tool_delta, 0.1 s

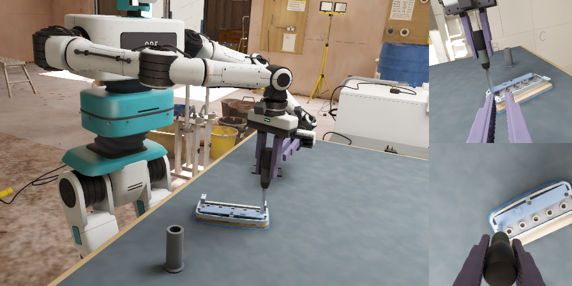R 168 403 954, 0 100 0, -75 0 66, 34. L 250 434 1171, -49 20 -85, -86 5 51, 15. Base. Camera 566, 2 33 95, 100 -6 0

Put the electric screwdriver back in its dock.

R500500495500500500490 L499499500
